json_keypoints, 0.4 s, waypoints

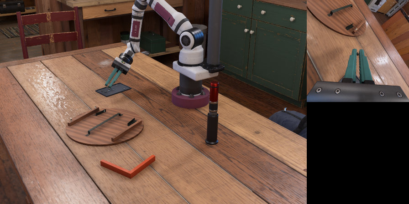R 302 -214 835, 77 43 -48, 64 -57 51, 6. Camera 964 1347 1509, -45 -79 -41, -86 50 -2
{"arm": {"points": [210.2, -265.3, 892.3, 293.8, -206.1, 828.5, 310.6, -221.1, 841.9]}}

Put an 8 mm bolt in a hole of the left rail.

{"arm": {"points": [246.6, -245.3, 908.4, 310.1, -177.1, 832.1, 324.3, -177.2, 846.5]}}
